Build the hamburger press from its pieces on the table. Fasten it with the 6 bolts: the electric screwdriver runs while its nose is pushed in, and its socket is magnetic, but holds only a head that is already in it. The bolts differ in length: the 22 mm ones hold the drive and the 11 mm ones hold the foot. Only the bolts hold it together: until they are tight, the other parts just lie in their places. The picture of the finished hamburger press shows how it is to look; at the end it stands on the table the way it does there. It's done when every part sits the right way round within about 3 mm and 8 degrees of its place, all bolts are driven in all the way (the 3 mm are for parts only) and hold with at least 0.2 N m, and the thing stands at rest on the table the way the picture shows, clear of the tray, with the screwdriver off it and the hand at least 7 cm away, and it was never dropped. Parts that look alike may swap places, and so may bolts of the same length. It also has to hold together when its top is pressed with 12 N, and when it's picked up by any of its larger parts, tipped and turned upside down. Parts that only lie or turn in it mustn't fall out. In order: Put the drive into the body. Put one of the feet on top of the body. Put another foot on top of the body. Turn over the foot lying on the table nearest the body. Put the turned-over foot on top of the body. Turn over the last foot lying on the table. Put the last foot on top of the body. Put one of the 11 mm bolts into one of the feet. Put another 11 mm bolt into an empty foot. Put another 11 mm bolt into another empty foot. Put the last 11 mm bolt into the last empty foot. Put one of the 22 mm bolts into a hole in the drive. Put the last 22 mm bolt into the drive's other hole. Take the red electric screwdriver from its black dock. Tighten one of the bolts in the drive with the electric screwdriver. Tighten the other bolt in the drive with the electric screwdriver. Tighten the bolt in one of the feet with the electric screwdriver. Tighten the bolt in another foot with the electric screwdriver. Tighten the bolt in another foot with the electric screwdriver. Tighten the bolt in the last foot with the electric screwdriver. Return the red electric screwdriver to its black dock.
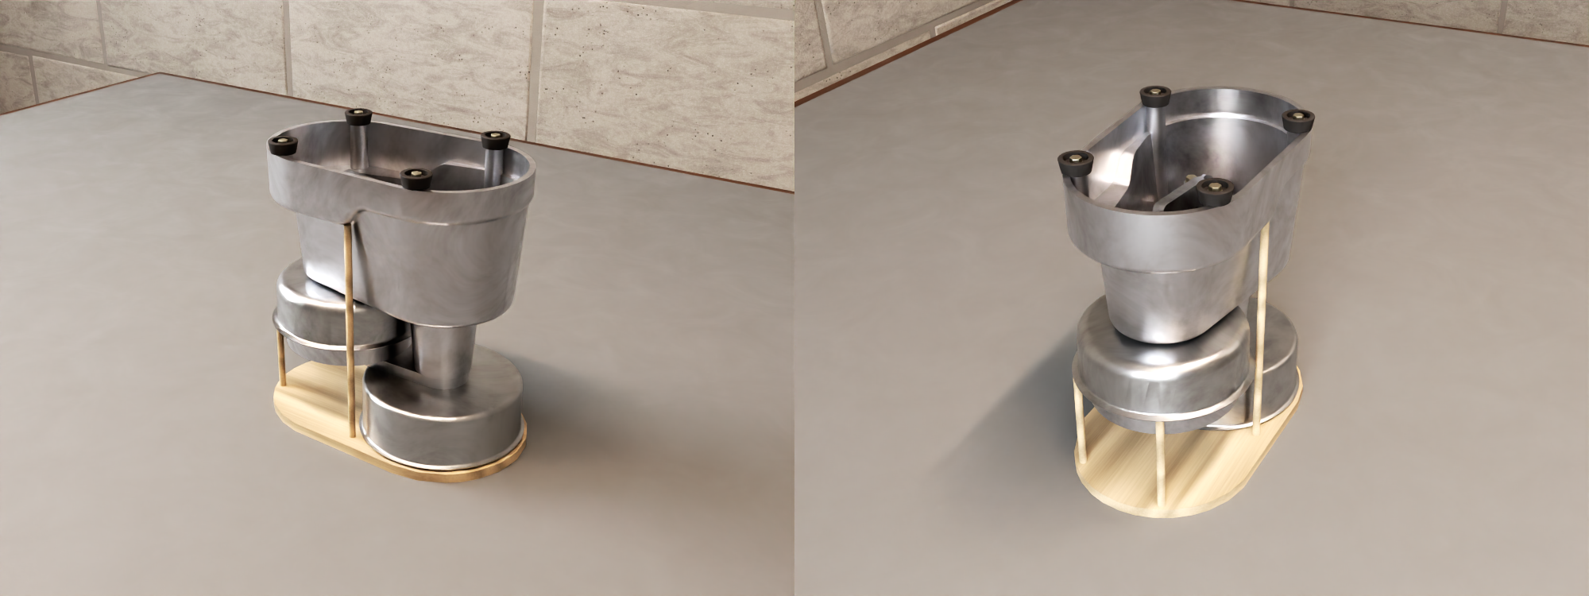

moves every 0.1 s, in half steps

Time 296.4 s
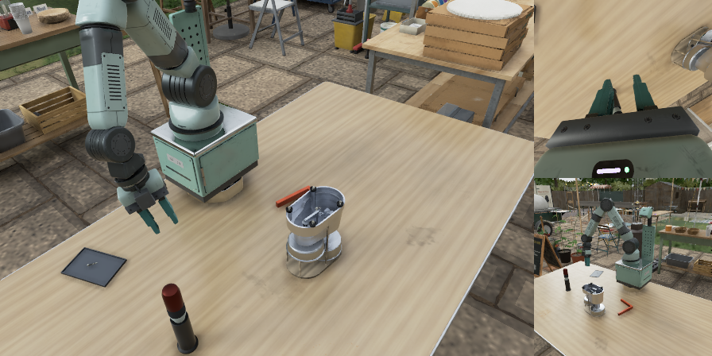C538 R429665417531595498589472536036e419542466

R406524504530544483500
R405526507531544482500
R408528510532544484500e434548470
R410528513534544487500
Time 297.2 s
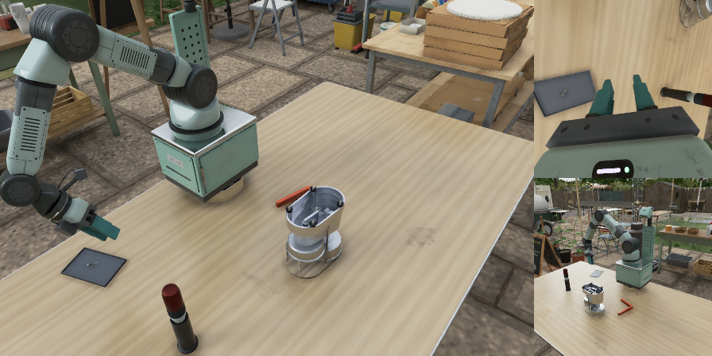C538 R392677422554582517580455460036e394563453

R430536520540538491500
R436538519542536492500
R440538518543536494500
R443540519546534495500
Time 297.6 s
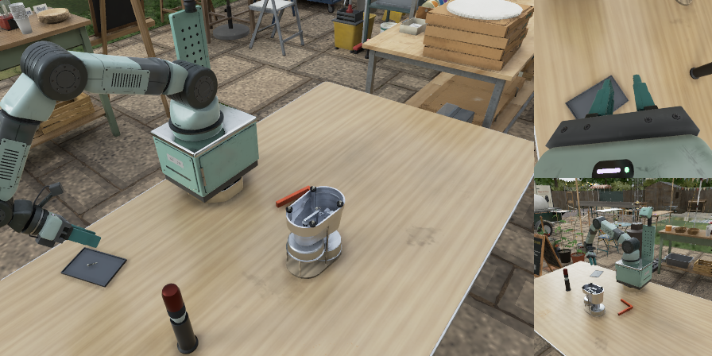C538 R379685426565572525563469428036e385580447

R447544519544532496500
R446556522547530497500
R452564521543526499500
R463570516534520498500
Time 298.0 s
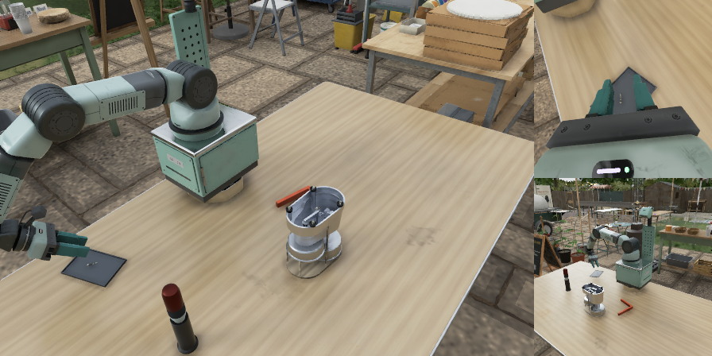C538 R368696430572561533546494411036e377602444

R478562510522512499500
R487546506
R494528501503502501500
hold
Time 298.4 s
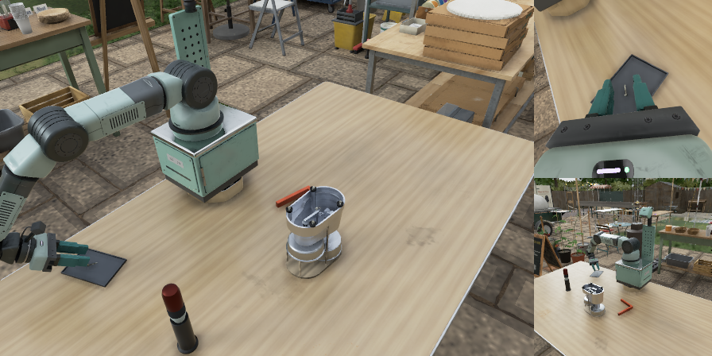C538 R366705431574558534542500409036e374616445

hold
hold
hold
hold
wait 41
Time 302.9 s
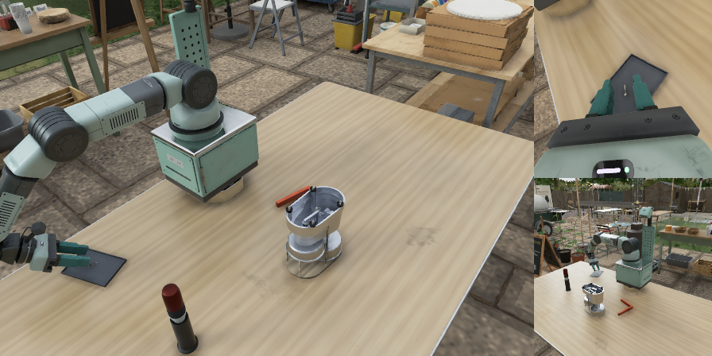C538 R366705431574559534542500409036e374617445

R500504500500500500477
R500512500500498500500
R500520500
R500522500
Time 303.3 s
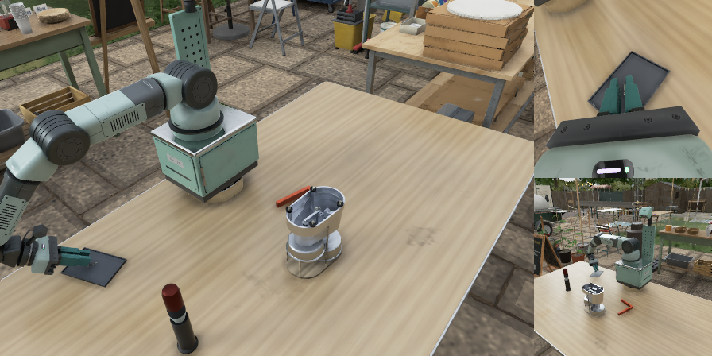C538 R366708431573559535543500410013e374619444

R498518501
R498514501
R500512500
R502510499
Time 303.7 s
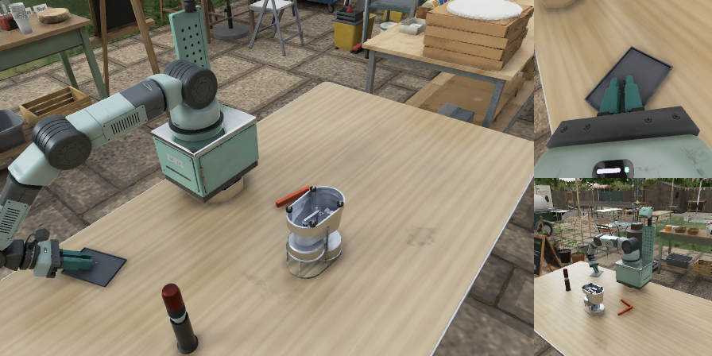C538 R366711431573559535543500410013e374622445

R500506500
R499504498
hold
R500502500
R501502502500500500487
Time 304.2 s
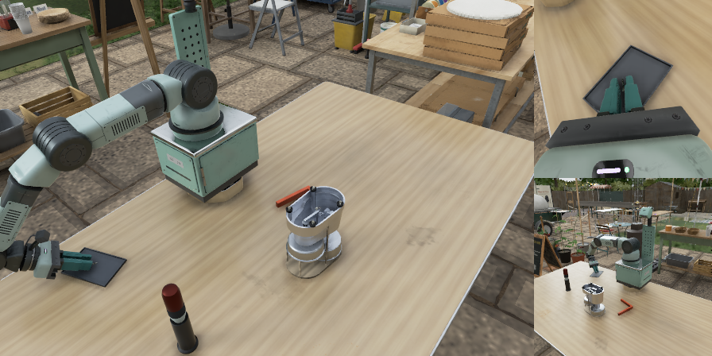C538 R366711431573558535543500410013e374623445

hold
hold
R500502500
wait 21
R500500500
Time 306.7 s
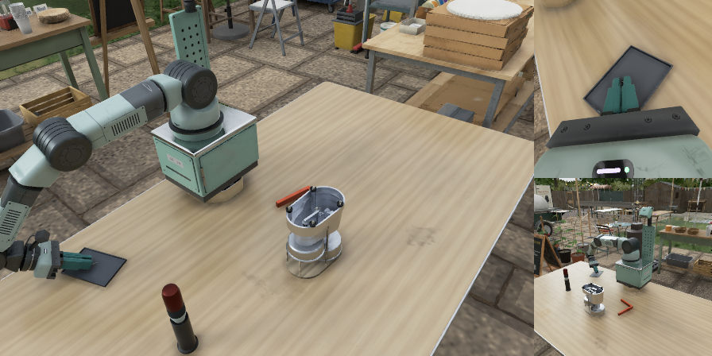C538 R366711431573558535543500410006e374623445

R500488500
R502472499
R509446496496500502500
R521428493495500504500
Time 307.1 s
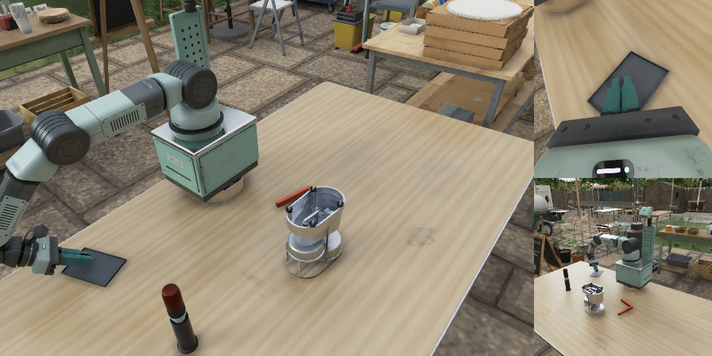C538 R367705431573559534543499410006e374616444

R537418484491498510500
R556418478487498515500
R569426472482498519500
R577434471481498521500
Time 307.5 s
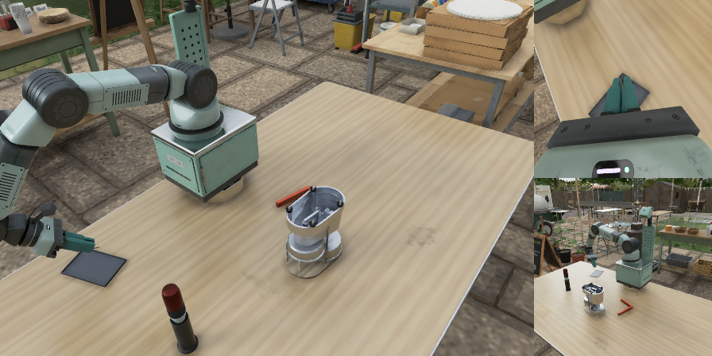C538 R375691427568567530544496410006e385590442

R582442473481498521500
R588446472481498521500
R594450474482498519500
R595456478484498518500
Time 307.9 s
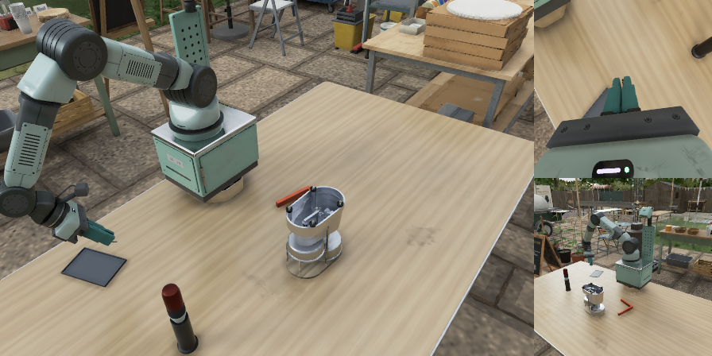C538 R393679421555581520546491412006e402567445

R597462481484498518500
R601464482485498520500
R600466484487498519500
R602468488486498517500
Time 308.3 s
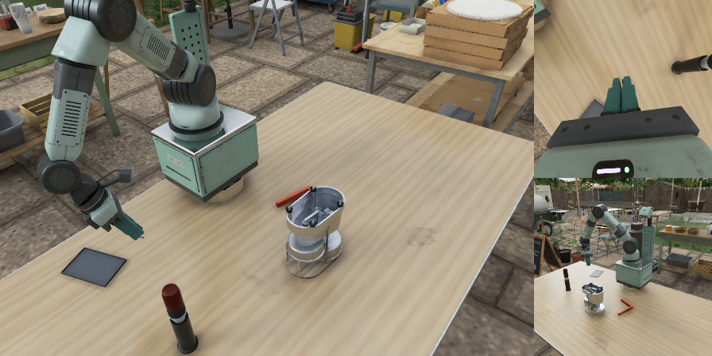C538 R414671417543589512549488414006e419552452

R603470492486498517500
R601472495488498516500
R602474499488496516500
R605476500488496516500
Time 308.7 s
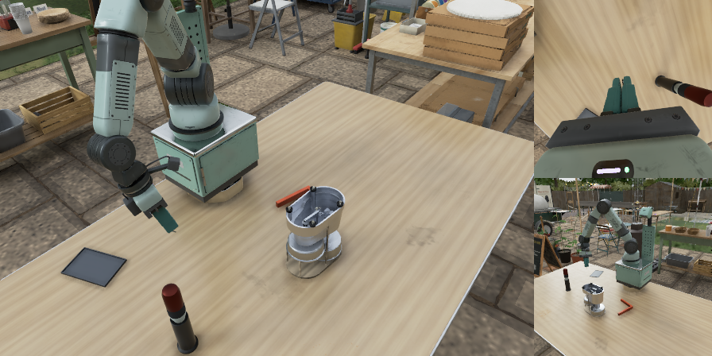C538 R438664416530595502552485416006e434543461

R605480504488498518500
R604482507488498518500
R603484510488498516500
R606484512488496518500
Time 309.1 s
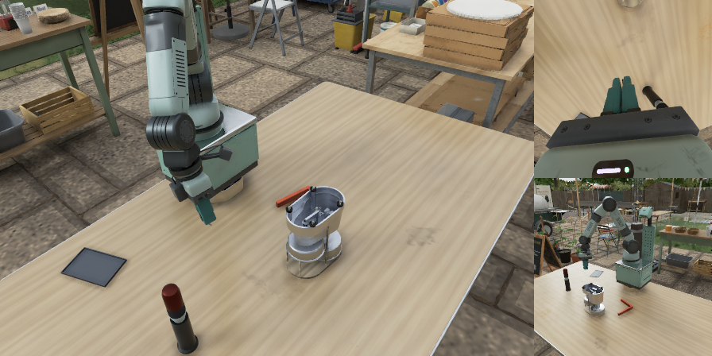C538 R457661416519598495555485418006e448538470

R603486516488496518500
R602488518487498519500
R604490522487498519500
R603490525487496521500
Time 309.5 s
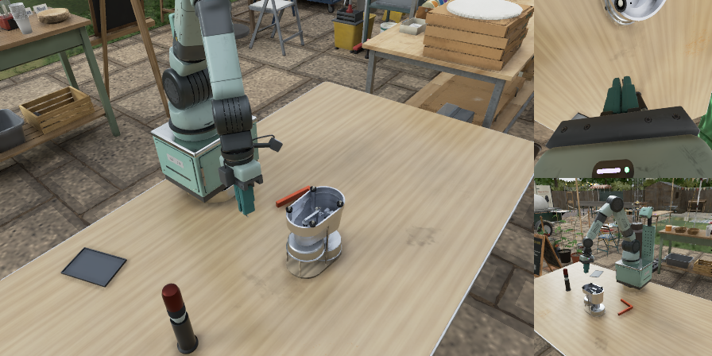C538 R482657420503599485560486421006e464537480

R600492528488496523500
R604496533486498524500
R601498536485498526500
R595502537485496526500
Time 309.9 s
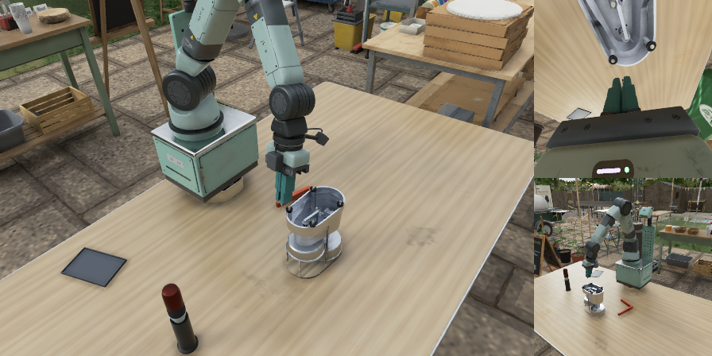C538 R503656427487596476564490423006e483542491

R597508542484496529500e590548556
R591514543485496531500
R573522536487498525500
R554534529491498519500
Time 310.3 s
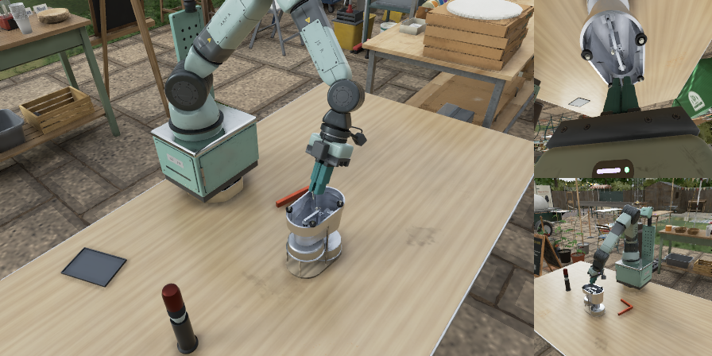C538 R521659435469589466567495426006e501553502

R531546517
R511552506
R500544500500500500500
R500532500
